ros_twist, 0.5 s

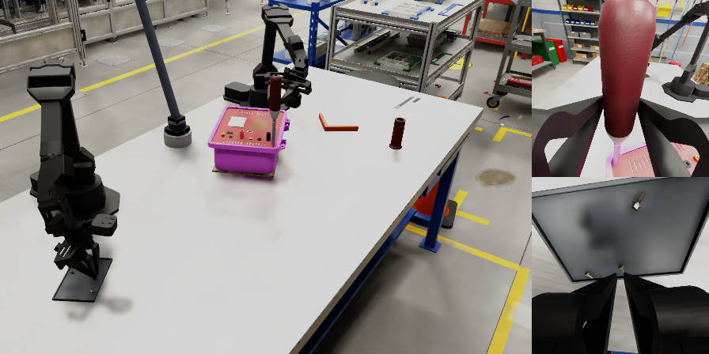R 341 -657 29, 30 16 -94, -49 87 -1, 8. L 409 1 267, 12 -95 -30, -99 -13 1, 35. Camera 1162 -1195 852, -47 72 -52, 83 56 3

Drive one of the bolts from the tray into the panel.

right_twist: {linear: {x: 0.000, y: 0.000, z: 0.000}, angular: {x: 0.00, y: 0.00, z: 0.00}}
right_gripper: {position: 0.008}
left_twist: {linear: {x: -0.001, y: 0.001, z: -0.007}, angular: {x: -0.01, y: -0.01, z: 0.00}}
left_gripper: {position: 0.025}
